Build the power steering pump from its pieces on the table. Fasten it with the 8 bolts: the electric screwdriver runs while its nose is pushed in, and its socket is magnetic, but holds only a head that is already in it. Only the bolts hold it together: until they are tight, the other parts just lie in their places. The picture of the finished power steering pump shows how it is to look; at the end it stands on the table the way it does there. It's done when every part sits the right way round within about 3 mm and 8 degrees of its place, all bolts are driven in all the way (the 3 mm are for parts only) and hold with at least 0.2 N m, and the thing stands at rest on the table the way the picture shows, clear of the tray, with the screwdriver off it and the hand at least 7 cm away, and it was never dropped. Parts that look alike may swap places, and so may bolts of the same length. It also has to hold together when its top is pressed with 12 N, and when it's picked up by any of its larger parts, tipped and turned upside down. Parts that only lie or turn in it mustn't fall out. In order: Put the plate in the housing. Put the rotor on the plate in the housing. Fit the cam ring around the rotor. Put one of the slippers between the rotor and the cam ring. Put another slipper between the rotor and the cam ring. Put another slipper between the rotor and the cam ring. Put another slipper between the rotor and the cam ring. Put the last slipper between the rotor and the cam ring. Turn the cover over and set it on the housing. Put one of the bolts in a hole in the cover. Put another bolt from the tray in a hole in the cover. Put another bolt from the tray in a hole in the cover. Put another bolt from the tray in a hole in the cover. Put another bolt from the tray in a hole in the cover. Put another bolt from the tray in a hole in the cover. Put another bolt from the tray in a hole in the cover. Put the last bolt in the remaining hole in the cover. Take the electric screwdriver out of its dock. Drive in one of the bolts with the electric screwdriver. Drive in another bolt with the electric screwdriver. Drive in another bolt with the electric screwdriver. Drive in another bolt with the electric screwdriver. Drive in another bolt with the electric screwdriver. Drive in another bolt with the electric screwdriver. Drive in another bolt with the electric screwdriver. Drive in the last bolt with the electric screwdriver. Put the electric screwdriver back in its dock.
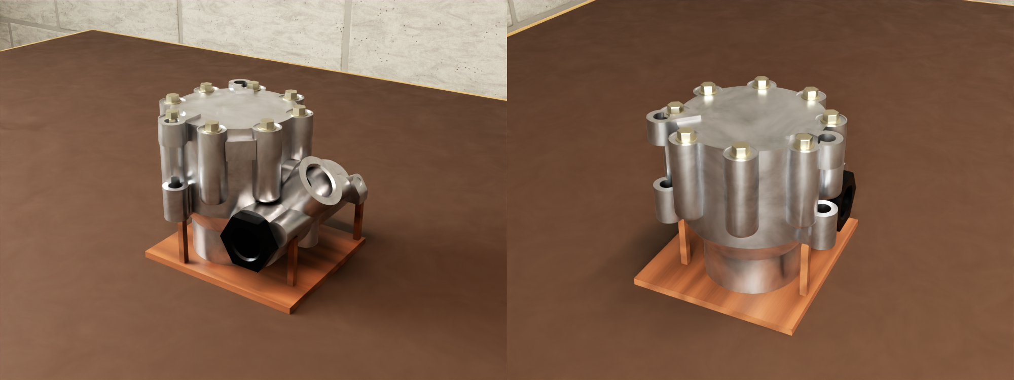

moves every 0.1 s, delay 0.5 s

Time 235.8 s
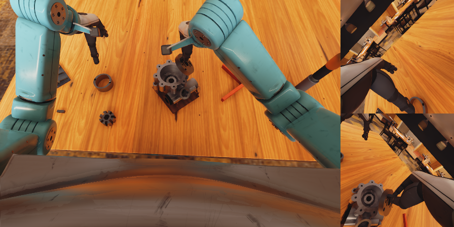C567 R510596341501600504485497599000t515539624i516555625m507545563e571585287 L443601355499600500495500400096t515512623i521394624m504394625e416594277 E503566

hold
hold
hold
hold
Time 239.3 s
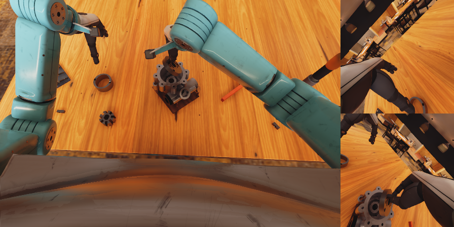C567 R502600343500600504483496598000t516539624i518556626m507545563e569581290 L443601355500600500495500400096t515512623i521394624m504394625e416594277 E503566

R501516500500499500500
R501519500
R500519500
R499517499t505524490
R499513499
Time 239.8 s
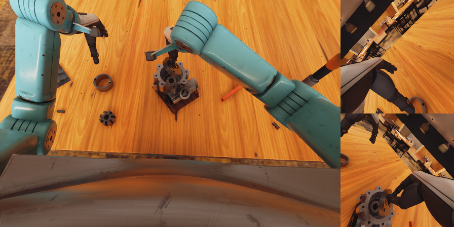C567 R502601342500600504482496598000t517539624i518556626m507545563e570582290 L443601355500600500495500400096t515512623i521394624m504394625e416594277 E503566

R498508499
R495505499
R492503498
R491503498
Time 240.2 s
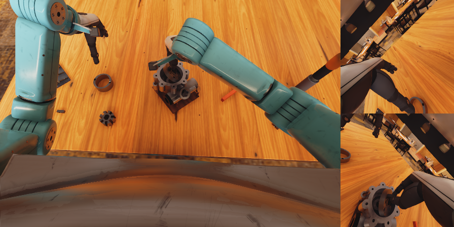C567 R503610342500600504481496598000t517539624i518556626m507545563e571585287 L443601355500600500495500400096t515512623i521394624m504394625e416594277 E503566

R491502498
R491501498e494498502
R490500497
R489500497
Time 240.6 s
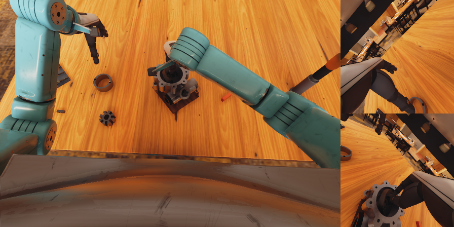C567 R501613342500600504481496598000t518539624i518556626m507545563e570587286 L443601355500600500495500400096t515512623i521394624m504394625e416594277 E503566

R491502497
R494505498
R498507498
R500508499
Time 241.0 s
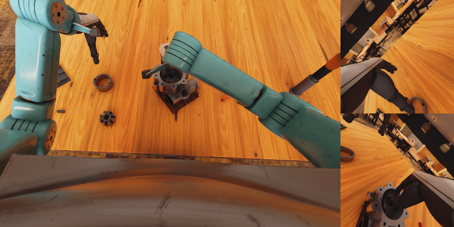C567 R498615341500600504482496598000t517539624i518556626m507545563e567587286 L443601355500600500495500400096t515512623i521394624m504394625e416594277 E503566

R501508500
R500507500
R499507499
R499506499
